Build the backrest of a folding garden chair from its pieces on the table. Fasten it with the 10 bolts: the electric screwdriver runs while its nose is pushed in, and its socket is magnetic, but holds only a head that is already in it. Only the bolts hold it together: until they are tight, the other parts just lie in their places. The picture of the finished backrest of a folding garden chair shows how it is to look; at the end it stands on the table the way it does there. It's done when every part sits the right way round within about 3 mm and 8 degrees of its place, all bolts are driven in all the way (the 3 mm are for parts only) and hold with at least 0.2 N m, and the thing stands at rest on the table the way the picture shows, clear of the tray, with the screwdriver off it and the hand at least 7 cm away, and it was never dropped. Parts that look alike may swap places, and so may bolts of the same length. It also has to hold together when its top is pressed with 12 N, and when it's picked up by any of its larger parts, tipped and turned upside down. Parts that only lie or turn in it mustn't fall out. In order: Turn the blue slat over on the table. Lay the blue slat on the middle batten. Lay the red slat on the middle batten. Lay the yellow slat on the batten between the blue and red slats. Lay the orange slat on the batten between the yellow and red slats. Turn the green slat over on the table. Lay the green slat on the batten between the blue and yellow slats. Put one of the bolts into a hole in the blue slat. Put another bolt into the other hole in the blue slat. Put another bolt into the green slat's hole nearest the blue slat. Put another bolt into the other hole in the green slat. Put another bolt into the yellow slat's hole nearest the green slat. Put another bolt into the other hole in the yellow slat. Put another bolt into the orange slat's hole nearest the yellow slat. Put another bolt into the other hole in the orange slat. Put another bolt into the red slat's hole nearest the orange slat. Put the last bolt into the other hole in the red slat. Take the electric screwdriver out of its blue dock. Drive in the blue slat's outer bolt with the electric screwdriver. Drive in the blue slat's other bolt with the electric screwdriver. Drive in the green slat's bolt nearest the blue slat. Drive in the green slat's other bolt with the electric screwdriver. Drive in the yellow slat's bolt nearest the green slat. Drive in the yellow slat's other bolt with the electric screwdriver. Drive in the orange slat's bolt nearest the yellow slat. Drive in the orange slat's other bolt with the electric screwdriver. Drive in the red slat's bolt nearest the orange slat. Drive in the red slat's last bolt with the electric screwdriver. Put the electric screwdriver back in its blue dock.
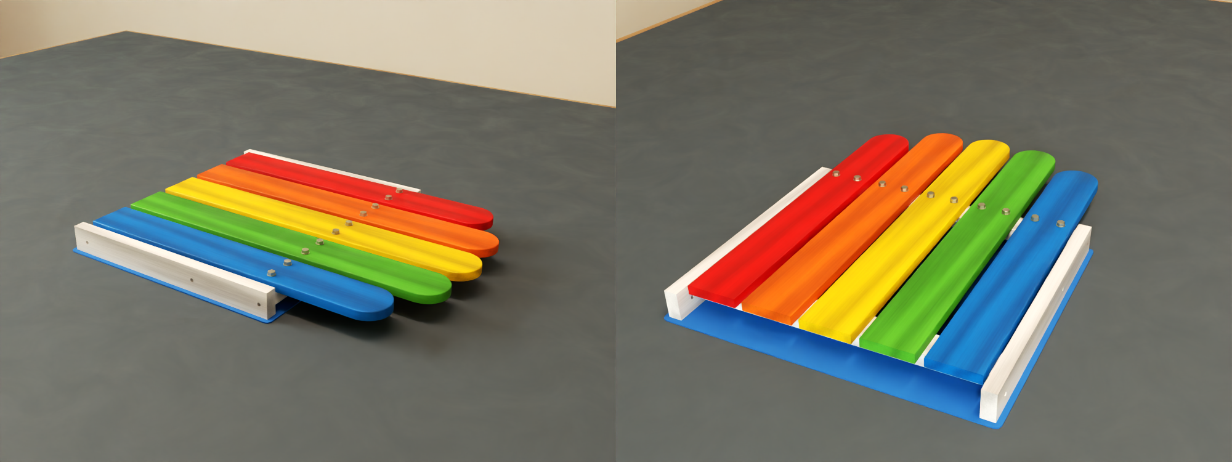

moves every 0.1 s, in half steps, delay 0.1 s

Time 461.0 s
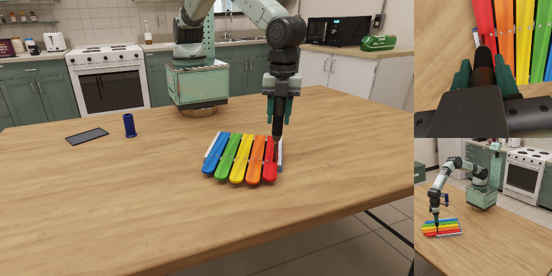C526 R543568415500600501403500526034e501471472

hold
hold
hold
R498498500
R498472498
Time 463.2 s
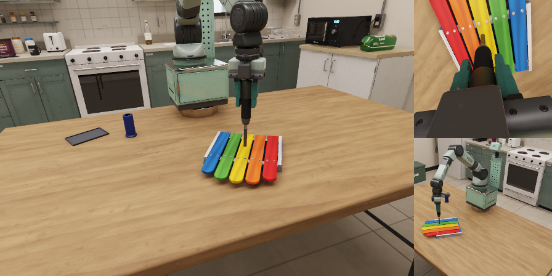C526 R517558429500600500407500536034e484449484

R416486550500510500500
R412486550500508500500
R412488546502508500500
R412488544502510502500
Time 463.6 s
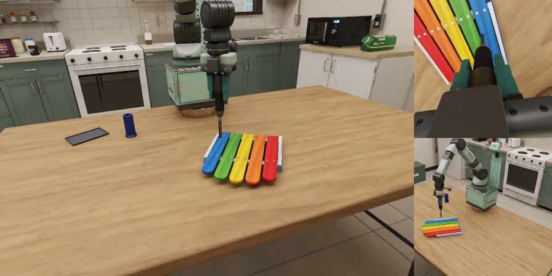C526 R498555440501600500409501542034e474439493

R410484544500510502500
R411482542500510500500
R412482546500510500500
R408484550500510500500
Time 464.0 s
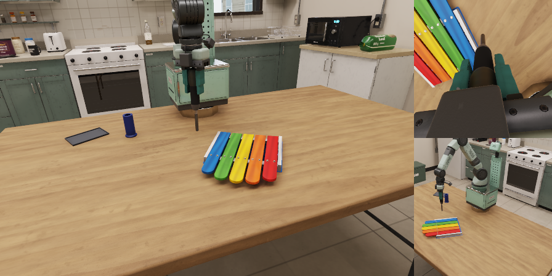C526 R478552450500600500413500549034e466433503

R412486552502510500500
R412488552502508500500
R412488550500510502500
R418486547500510502500
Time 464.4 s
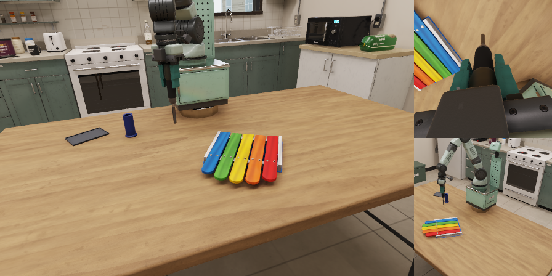C526 R458550461500600500417500555034e460428514

R418484547500510500500
R416482546500510500500
R416484544502508500500e475492534
R411484542502508500500
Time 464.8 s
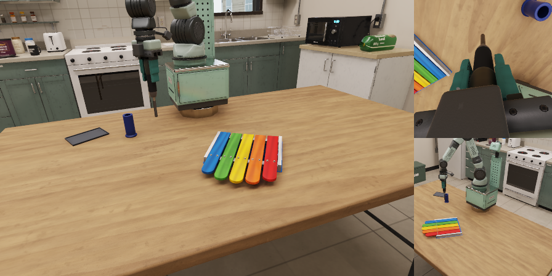C526 R440546471500600500421500561034e456426522

R408486544500510500500
R408488548500510502500
R418490547500510502500
R435490540500508500500
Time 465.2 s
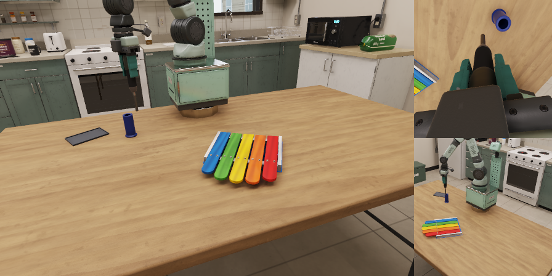C526 R420544482500600500426500567034e451425528

R452490528500504500500
R469492517500504502500
R483494508
R494496503500500500500
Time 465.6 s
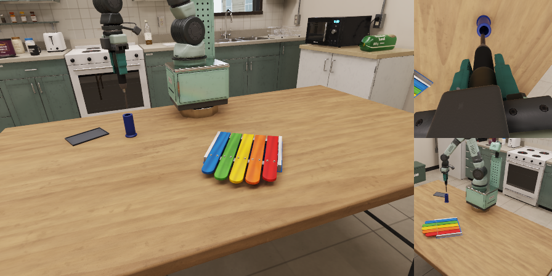C526 R413543486500600500428500569034e449425530

hold
hold
hold
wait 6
R500504500
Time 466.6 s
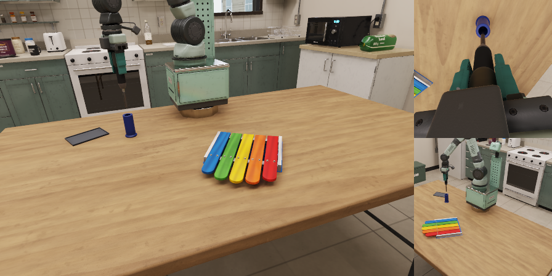C526 R413543486500600500427500569034e449425530

R500516502
R500528502
R500540502
R500548502
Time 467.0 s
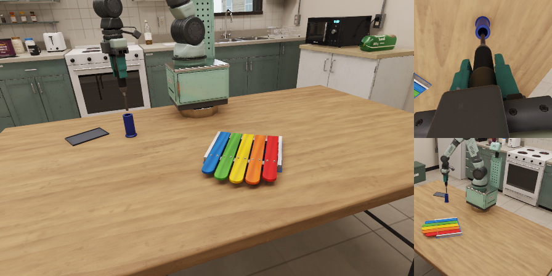C526 R413549486500600500427500569034e446427526

R500552500
R500554500
R500552500
R500550500
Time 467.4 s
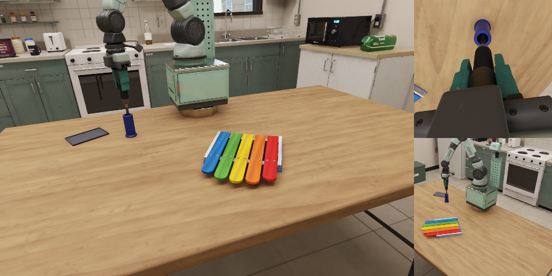C526 R413561486500600500427500569034e439432519

R500544498
R502534498
R500524498
R500514500
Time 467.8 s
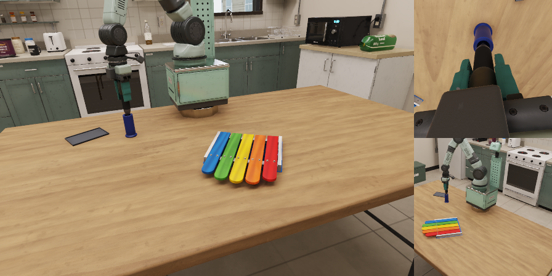C526 R413569486500600500428500569034e434437514

R500508500
R500506500
R500506500
R500504500
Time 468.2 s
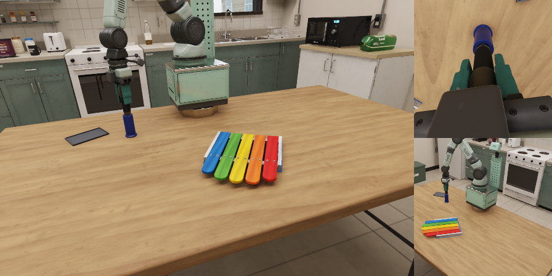C526 R412571486500600500428500569034e433438512

hold
hold
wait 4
R500502500500500498528
hold
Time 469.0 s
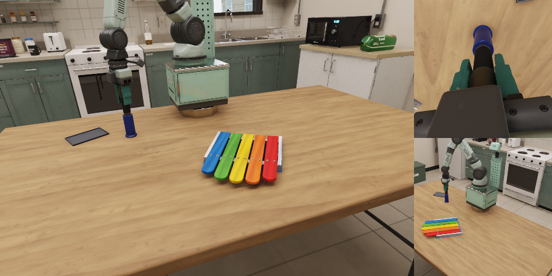C526 R412572486500600500427500569044e433438512

hold
R500500500
hold
hold
R500494500
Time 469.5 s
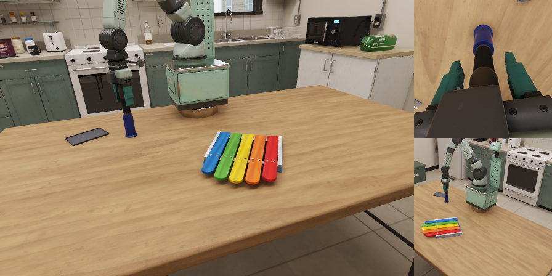C526 R412572486500600500427500569062e432438512

R500478498
R500462498
R500448498e525470536
R500440500
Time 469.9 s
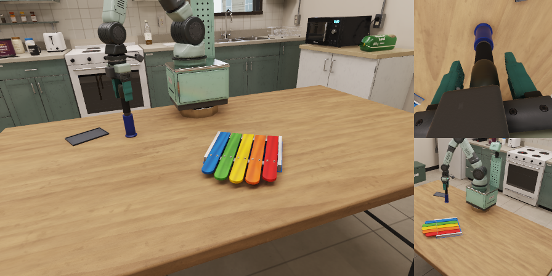C526 R412564486500600500427500569062e436434517

R500436500
R500436498
R500434498
R500436498
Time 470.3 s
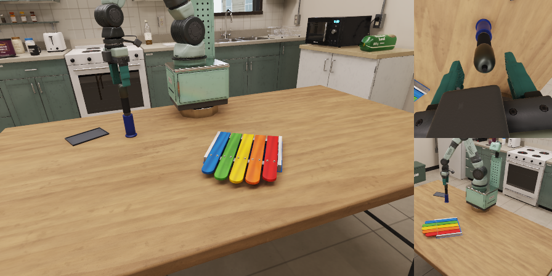C526 R412550486500600500427500569062e445427526

R500444498
R500456498
R500470500
R500482500
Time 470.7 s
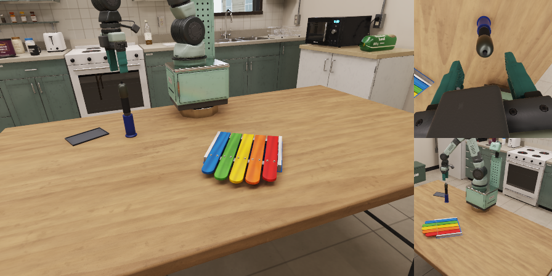C526 R412540485500600500427500569062e451425531

hold
hold
hold
hold
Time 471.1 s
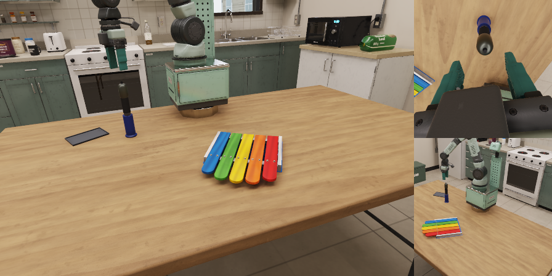C526 R413539485500600500427500569062e451424531

hold
hold
hold
hold
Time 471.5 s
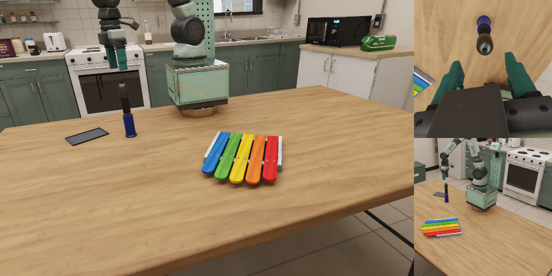C526 R412539485500600500427500569062e451424531

hold
hold
hold
hold
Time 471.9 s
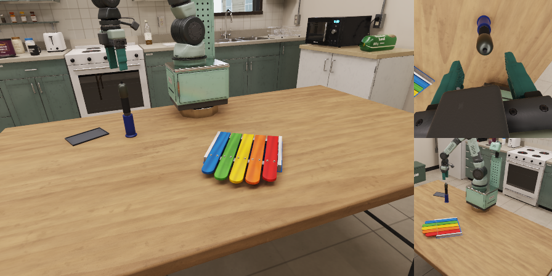C526 R412539485500600500427500569062e451424531

done
